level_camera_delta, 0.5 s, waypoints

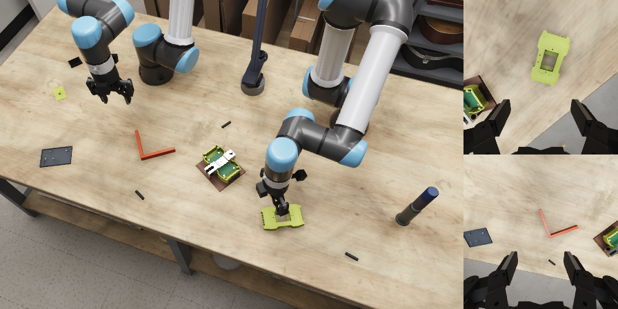R -386 950 770, 1 100 -1, 100 -1 -6, 68. L 114 1060 464, 0 100 1, 37 1 -93, 85. Camera 1221, -1 86 51, 100 1 0

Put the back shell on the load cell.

R414552612501480501500 L509603492499530500500
